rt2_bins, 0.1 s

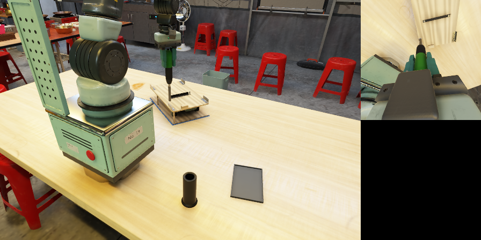R 367 2 266, 0 0 -100, 84 -54 0, 30. Camera -430 -567 579, 72 46 -51, 54 -84 -1

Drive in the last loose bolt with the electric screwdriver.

0 128 128 128 128 128 128 200
